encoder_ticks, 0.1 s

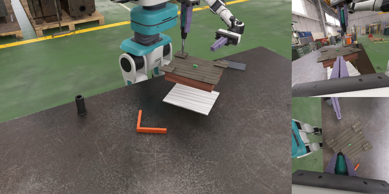R joints 111 47 -88 110 -69 100 1, 398 -189 364, 0 1 -100, 91 -42 0, 27. L joints 36 41 -54 90 -44 52 -90, 450 11 212, 0 -99 -14, -100 0 0, 2. Torso joints 409. Base. Camera 1045 -1125 802, -56 58 -59, 72 69 0
3316,2578,1050,3304,1258,3191,2062,27,2462,2520,1436,3072,1550,2643,1027,2,409,0,0,2048

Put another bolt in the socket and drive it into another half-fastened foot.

3327,2477,1035,3252,1259,3166,2286,0,2461,2520,1436,3073,1549,2642,1027,0,409,0,0,2048
